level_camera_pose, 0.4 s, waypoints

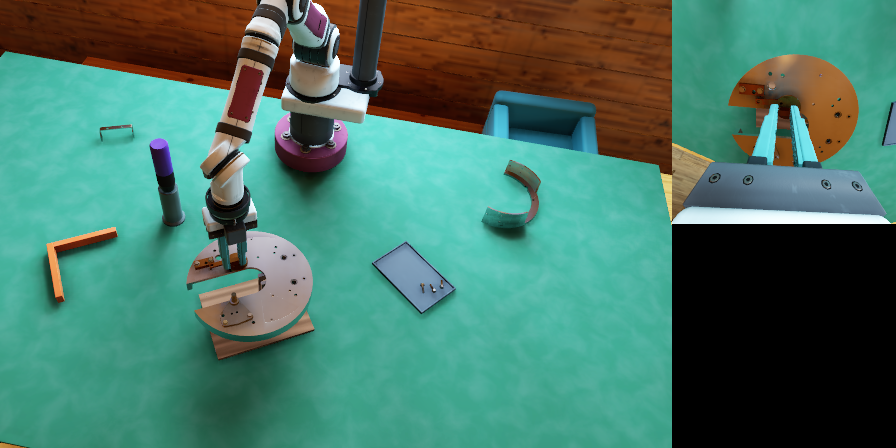R -115 911 650, 0 100 1, 93 0 37, 17. Camera 1042, 6 77 63, 100 -7 0
R471728413500600501593500537017

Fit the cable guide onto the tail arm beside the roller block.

R471728412500600500593500537000
